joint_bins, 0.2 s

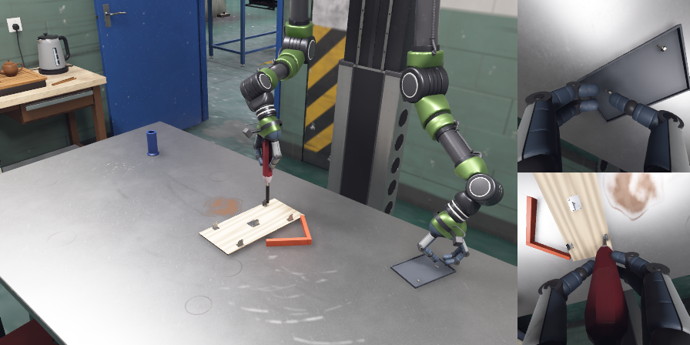R joints -16 -15 104 37 -70 113, 368 -74 168, 0 1 -100, -25 -97 -1, 19, tips 0 -18 145, 12 19 146, -12 17 145. L joints 63 2 61 35 -83 51, 284 474 23, 3 4 -100, 58 -81 -1, 12, tips 0 15 130, 12 -14 131, -12 -14 131. Torso joints 827. Base. Camera 1408 800 836, -67 -59 -46, -67 75 2

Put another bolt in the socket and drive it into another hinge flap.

129 128 127 128 128 127 8 128 128 128 128 128 128 128 128 128 122 138 116 107 108 98 25 128 128 128 128 128 128 128 128 128 128 128 128 128
